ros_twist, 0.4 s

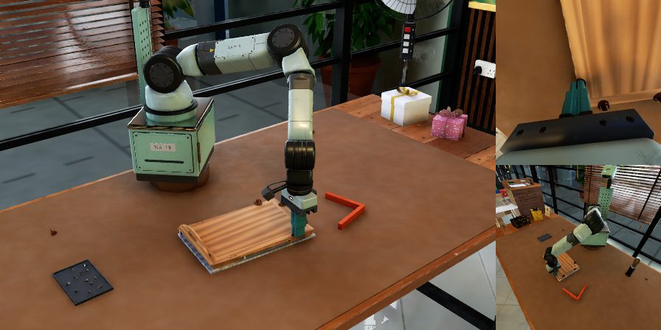R 410 -320 37, 0 0 -100, -63 78 0, 1. Camera 485 -1601 875, -14 88 -45, 99 15 -2

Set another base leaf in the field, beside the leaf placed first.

twist: {linear: {x: 0.000, y: 0.000, z: 0.000}, angular: {x: 0.00, y: -0.01, z: 0.00}}
gripper: {position: 0.015}
